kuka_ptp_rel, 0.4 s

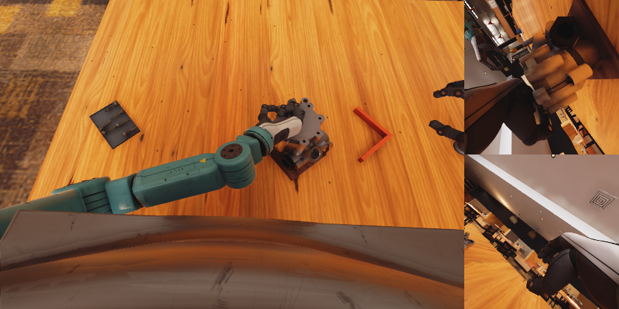R joints -34 35 38 121 121 -30 -72, 394 -396 231, 72 27 -64, 60 23 77, 48, tips 15 16 124, 21 78 125, 4 79 125. L joints 30 11 -72 104 -36 -45 -17, 455 -99 149, 96 2 -27, -3 100 -3, 8, tips 17 -30 107, 18 -63 108, 7 -44 74. Torso joints 322. Base. Head 3 66. Camera 122 3 594, 40 2 -92, 4 -100 0

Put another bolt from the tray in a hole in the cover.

R: GRIP(48.2)
L: PTP_REL {A1 0.34, A2 0.14, A3 1.08, A4 4.00, A5 3.39, A6 -5.48, A7 -2.18}
L: GRIP(8.4)
